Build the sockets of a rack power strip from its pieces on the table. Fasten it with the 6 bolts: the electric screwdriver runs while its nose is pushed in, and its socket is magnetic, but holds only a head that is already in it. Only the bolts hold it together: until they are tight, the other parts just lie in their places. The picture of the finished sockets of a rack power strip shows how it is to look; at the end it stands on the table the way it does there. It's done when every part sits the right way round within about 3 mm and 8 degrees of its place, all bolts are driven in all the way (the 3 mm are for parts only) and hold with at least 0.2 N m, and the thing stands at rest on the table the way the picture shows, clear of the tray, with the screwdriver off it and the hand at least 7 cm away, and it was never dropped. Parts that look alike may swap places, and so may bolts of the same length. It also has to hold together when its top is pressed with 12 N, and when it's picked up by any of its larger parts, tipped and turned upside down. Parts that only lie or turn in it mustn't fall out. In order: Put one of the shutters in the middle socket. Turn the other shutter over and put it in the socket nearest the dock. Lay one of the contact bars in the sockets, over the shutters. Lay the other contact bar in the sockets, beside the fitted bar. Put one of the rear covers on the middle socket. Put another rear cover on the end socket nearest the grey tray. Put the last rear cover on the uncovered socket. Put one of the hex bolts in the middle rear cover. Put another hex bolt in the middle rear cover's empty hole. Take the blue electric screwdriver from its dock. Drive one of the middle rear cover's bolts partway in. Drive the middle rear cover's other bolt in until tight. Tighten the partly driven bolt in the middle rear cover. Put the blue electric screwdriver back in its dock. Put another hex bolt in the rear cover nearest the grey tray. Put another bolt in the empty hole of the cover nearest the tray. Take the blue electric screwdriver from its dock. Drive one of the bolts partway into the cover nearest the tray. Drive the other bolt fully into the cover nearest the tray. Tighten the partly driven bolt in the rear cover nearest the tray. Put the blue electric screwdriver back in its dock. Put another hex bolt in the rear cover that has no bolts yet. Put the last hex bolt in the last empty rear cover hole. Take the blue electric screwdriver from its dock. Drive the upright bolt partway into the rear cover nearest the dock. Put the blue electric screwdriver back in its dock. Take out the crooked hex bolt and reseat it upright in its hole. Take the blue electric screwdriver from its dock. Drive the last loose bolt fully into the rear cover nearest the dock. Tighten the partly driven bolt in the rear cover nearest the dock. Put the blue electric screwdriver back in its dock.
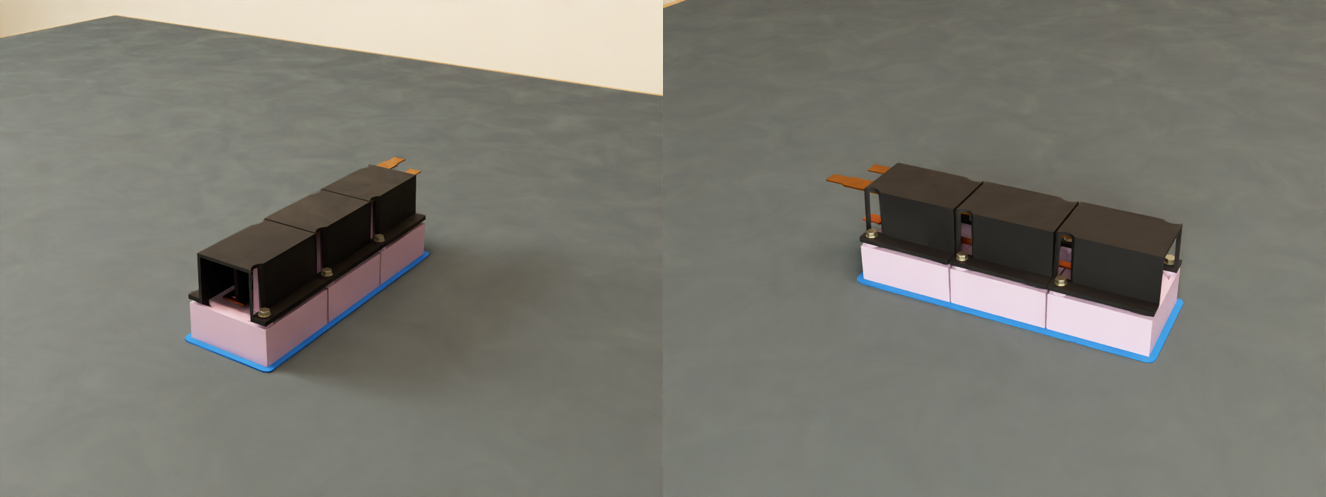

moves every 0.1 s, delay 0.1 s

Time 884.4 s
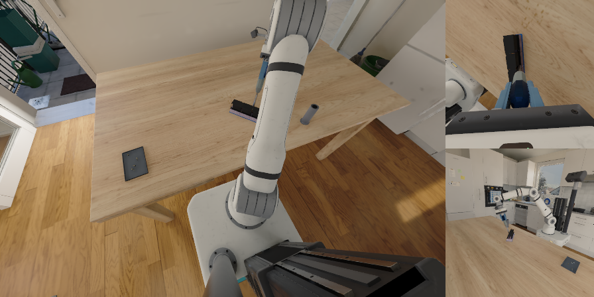C560 R545614415488593466546535581029e536538343

R503499505497501502500
R502497502
R501496500500500500500
R500497500
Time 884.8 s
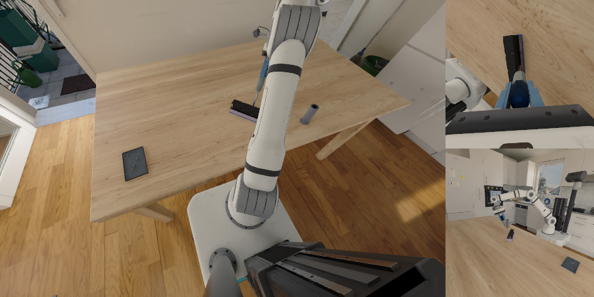C560 R546614417486592463546539579029e538543349

R500498501
hold
hold
hold
hold
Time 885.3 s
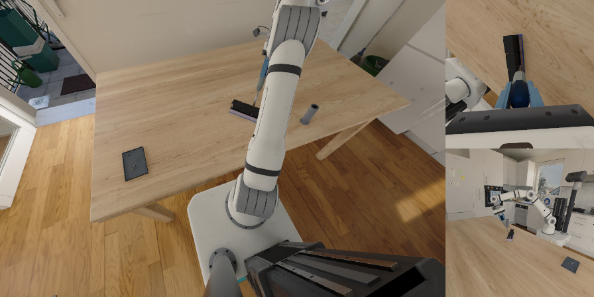C560 R546613417486592463546540579029e538543349

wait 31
R500497499
R499496497501500499500
R498493496504500498500
R497490494506500497500
R497487492508500496500
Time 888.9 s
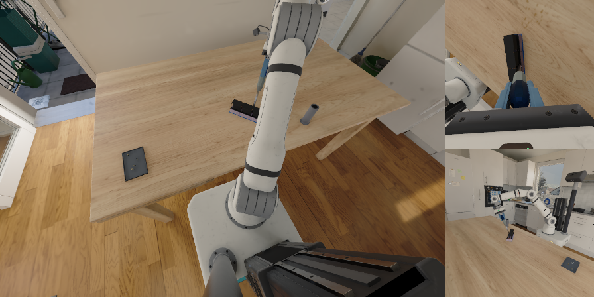C560 R546612416487593465547537580029e537541347

R496485489509500496500
R495482487509500495500
R495481486509500495500
R493482487509500496500
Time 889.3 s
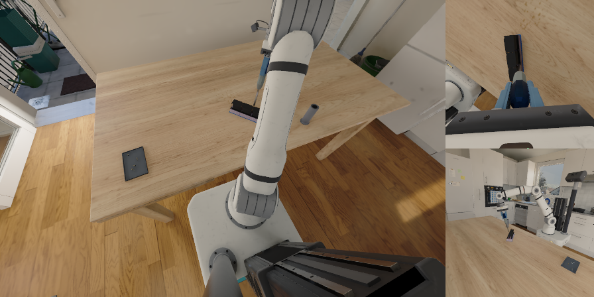C560 R544606412493597477549523584029e534531335

R490484486508500496500
R485488485507500496500
R481491485506500497500
R478495484504500498500
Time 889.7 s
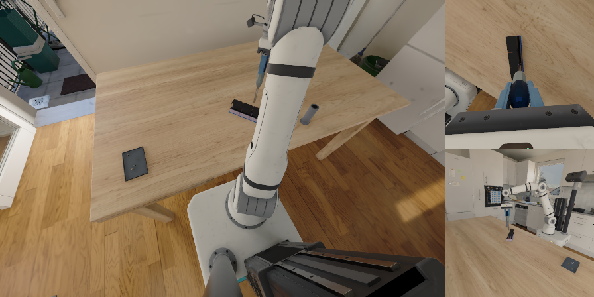C560 R540600406500599489550510586029e529523322

R476497484503500499500
R475499484503500499500
R477500484503500498500
R479502486503500498500
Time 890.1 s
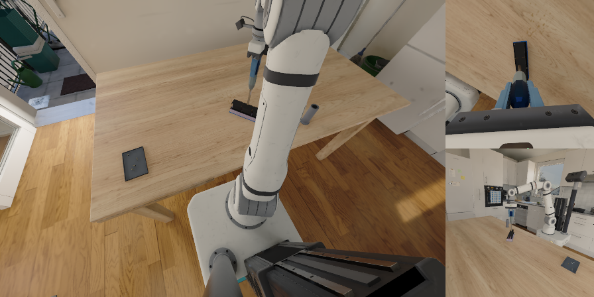C560 R530599399502600495550503587029e525518312

R482505488502500499500
R488510492501500500500
R493514497
R497514500
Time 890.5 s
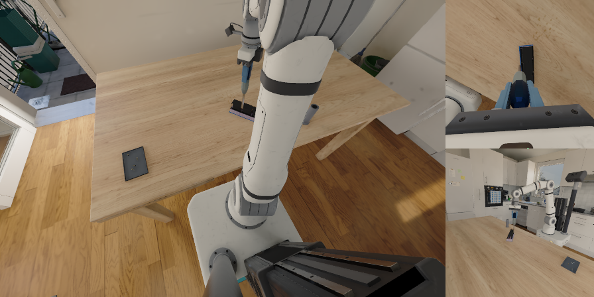C560 R522602395504600498550499587029e523516306

R499512501
R500508501
R501505501
hold
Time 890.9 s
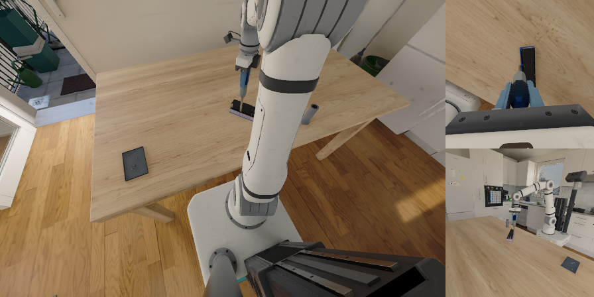C560 R521608395504600498550499587029e522517308

hold
R500499500
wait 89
R501500502
R503501505
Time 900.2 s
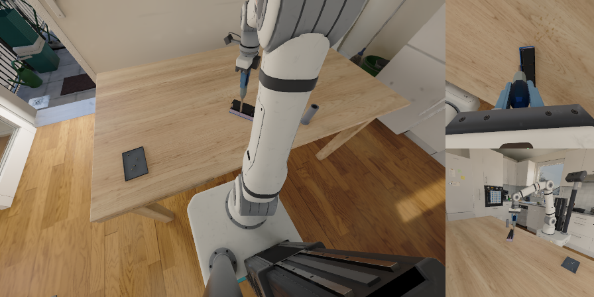C560 R522608395504600498550499587029e522517308

R504502508
R503501506
hold
hold
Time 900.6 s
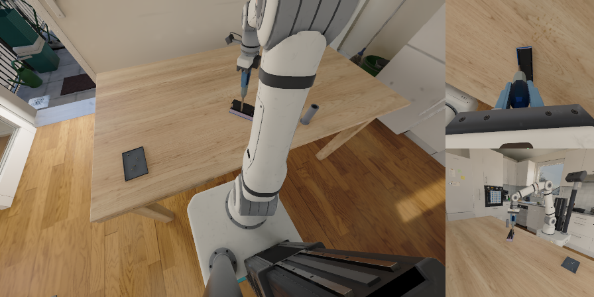C560 R523609398504600498550500587029e523518311

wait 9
R500501499
R500502499501500500500
R500502499
hold
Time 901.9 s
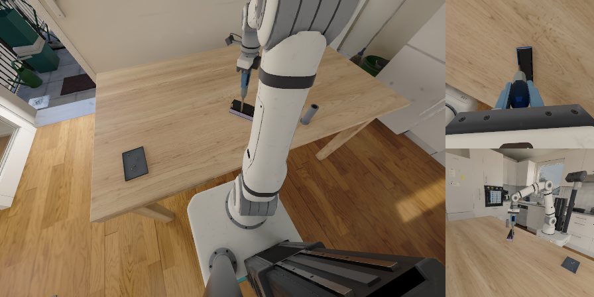C560 R523610397504600499550499587029e523518311

hold
hold
hold
hold
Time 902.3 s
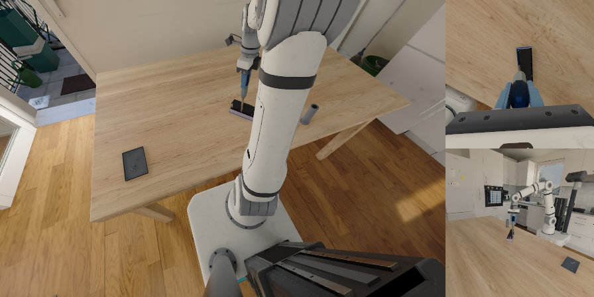C560 R523610397504600499550499587029e523518311

hold
hold
hold
hold
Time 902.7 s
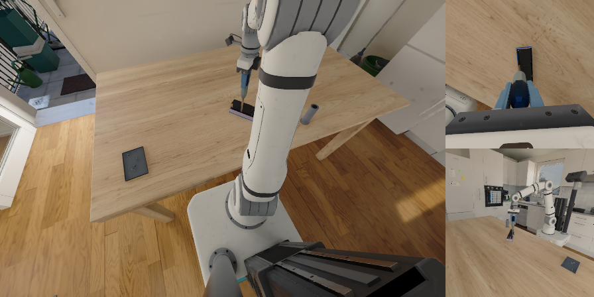C560 R523610397504600499550499587029e523518311

hold
hold
R500501500
R500504500e500507500
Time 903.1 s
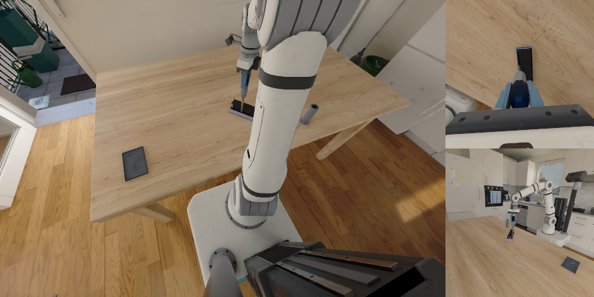C560 R523610397504600499550499587029e523518311

R500508500
R500508500e500509500
hold
R501504500
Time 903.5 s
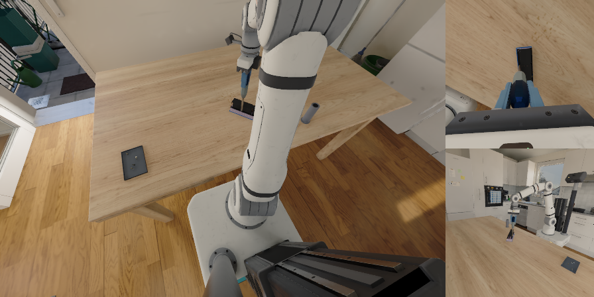C560 R523609398504600499550498587029e523518311

hold
hold
hold
hold
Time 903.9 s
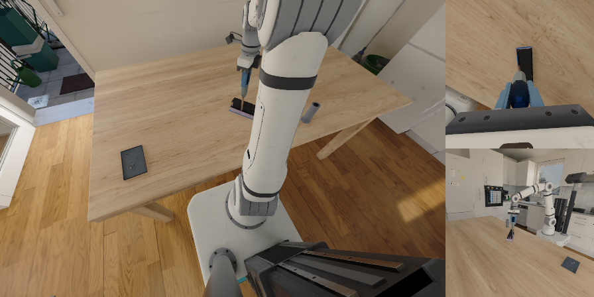C560 R523609397504600499550499587029e523518310

hold
hold
hold
hold
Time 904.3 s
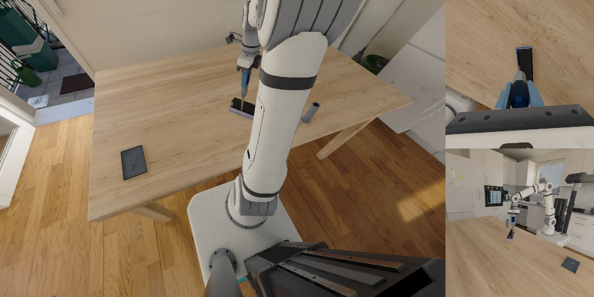C560 R523609397504600499550499587029e523518310

hold
hold
hold
hold
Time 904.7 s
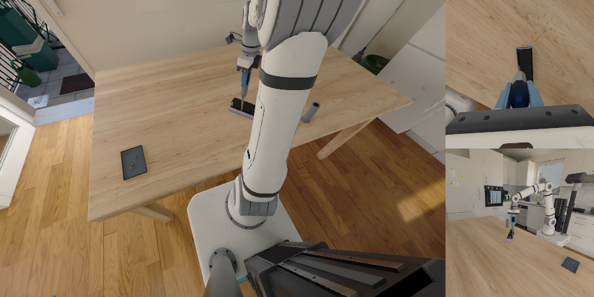C560 R523609397504600499550499587029e523518310

hold
hold
hold
hold
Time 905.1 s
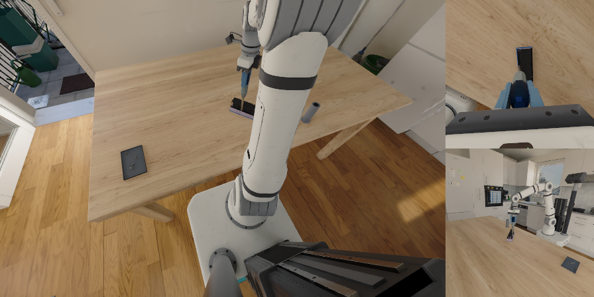C560 R523609397504600499549499587029e523518310

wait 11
R500503500
R500502499
R499501497502500499500
R497501494505500498500
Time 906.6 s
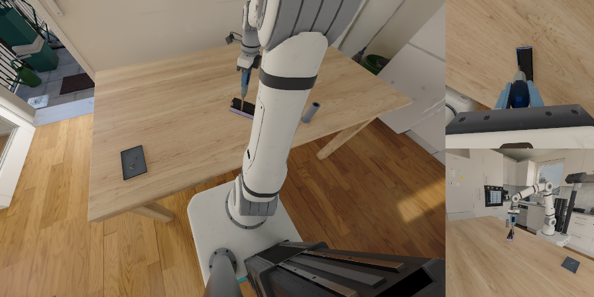C560 R523609397504600500550498587029e523518310

R495501490507500496500
R493502486510500494500
R491503483512500493500
R491503482512500493500
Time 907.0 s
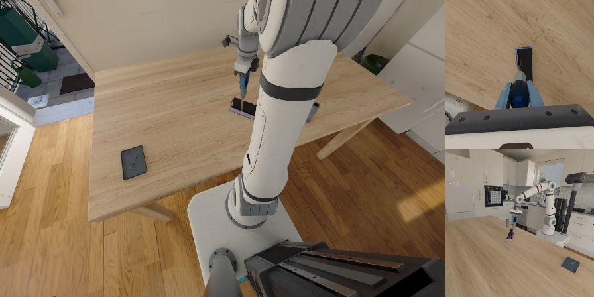C560 R521609393509599510549487586029e522515301

R491504484512500493500
R492505485512500494500
R493504486510500494500
R495503489508500496500
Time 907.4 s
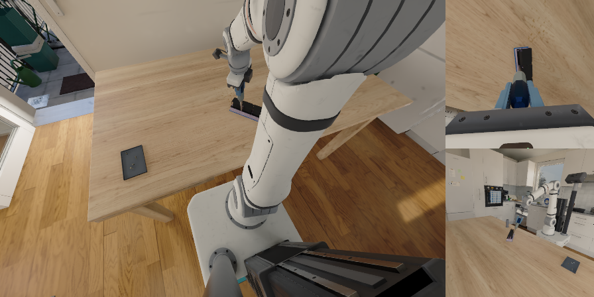C560 R517610386519594528547466582029e521513287

R496500493505500497500
R498497496503500499500
R498497498
R499497499
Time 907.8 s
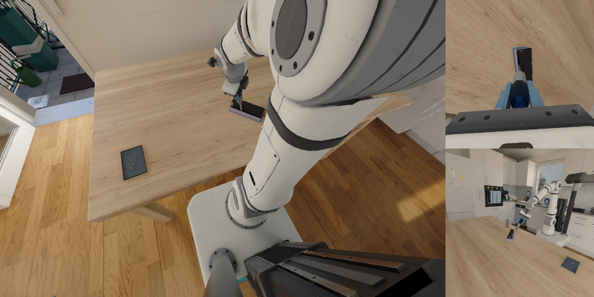C560 R515611382524590536545457578029e522513281

hold
hold
R500499499
hold
hold
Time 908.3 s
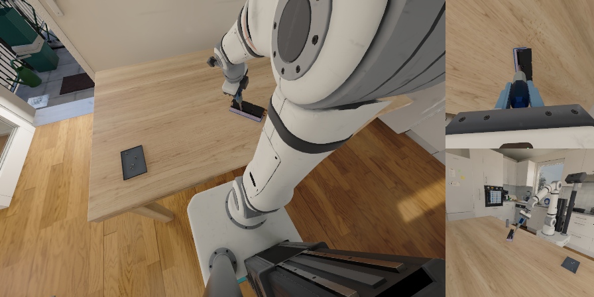C560 R515610382523590536545457578029e522513280

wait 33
R500498500
R501497501499500500500
R501496502498500501500
R502493504496500502500
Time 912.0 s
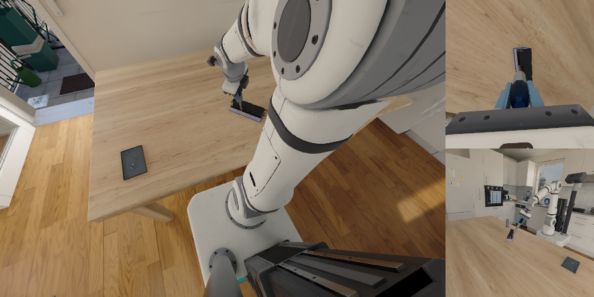C560 R515610382523591535545458579029e522513281

R504490505494500503500
R505486508492500504500
R506483510492500504500
R507480511491500505500
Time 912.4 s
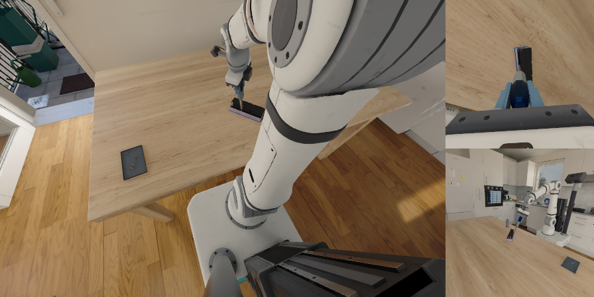C560 R516605385518595526547468582029e521513284

R508478511491501505500
R510479511491503505500
R512481510493506504500
R518484507495511503500
